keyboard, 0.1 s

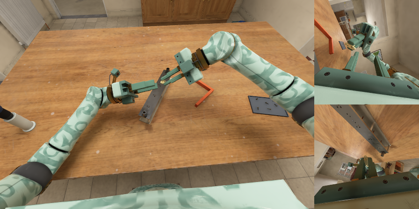R 33 365 341, -79 61 -8, 46 50 -73, 10. L -15 340 298, 97 -25 8, -17 -84 -51, 46. Base. Camera 515, 0 84 54, 100 0 0

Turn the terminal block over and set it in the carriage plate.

R> a2 f9 w12 i2 q2 l7 x10
